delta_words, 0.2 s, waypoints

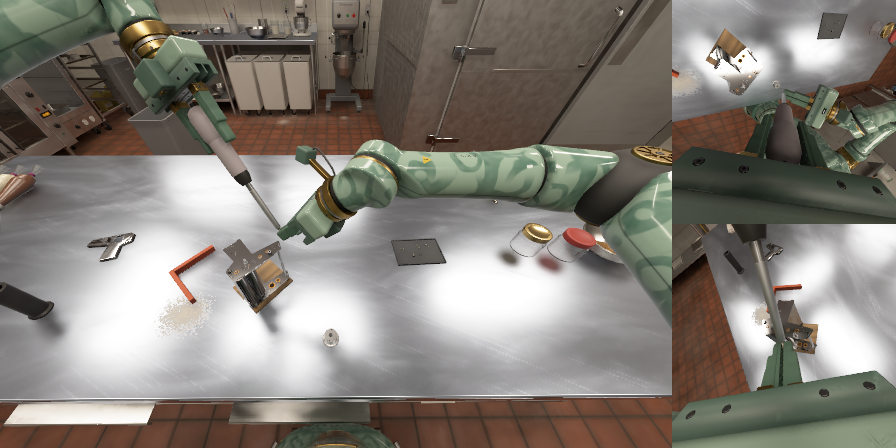R -96 321 286, -71 69 12, 32 17 93, 2. L -193 170 353, 47 82 -34, 85 -52 -10, 34. Base. Head 0 46. Camera 576, 0 72 69, 100 0 0

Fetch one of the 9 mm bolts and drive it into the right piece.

R left 2 up 4 near 1 tipnear 1 cw 1 close 2 L near 1 tipaway 0 close 10 E500500
